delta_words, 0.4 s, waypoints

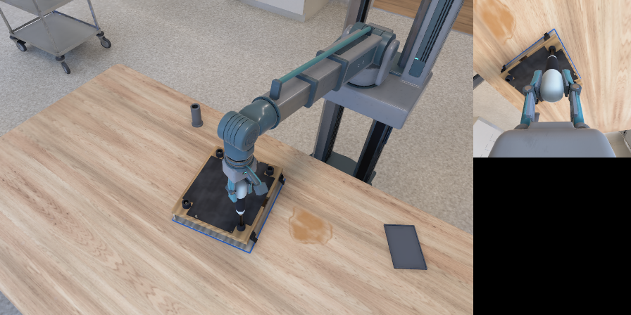R -2 780 552, 1 100 0, -83 1 -56, 36. Base. Camera 1032, -1 76 65, 100 2 0

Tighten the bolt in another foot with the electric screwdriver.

R right 1 down 8 tipaway 0 close 36
